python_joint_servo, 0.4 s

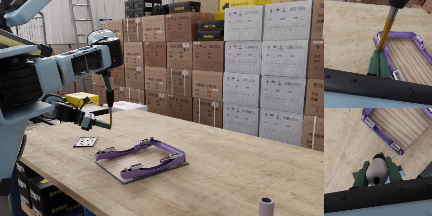R joints 123 -7 -87 62 87 -101 112, 541 66 304, 15 -14 -98, -70 -71 0, 35. L joints 84 44 -95 120 -10 -49 -96, 526 77 128, 80 -46 -39, -50 -87 0, 1. Torso joints 437. Base. Camera -234 -1089 514, 67 71 -22, 72 -69 -2
right.servo_j([2.151, -0.126, -1.521, 1.075, 1.521, -1.758, 1.962])
right.gripper.move(0.035)
left.servo_j([1.467, 0.765, -1.660, 2.086, -0.177, -0.858, -1.671])
left.gripper.move(0.001)
torso.move(0.437)
base.move(0.000, 0.000, 0.000)

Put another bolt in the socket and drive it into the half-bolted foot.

right.servo_j([2.155, -0.126, -1.523, 1.081, 1.515, -1.759, 1.966])
right.gripper.move(0.000)
left.servo_j([1.467, 0.766, -1.660, 2.087, -0.177, -0.858, -1.671])
left.gripper.move(0.000)
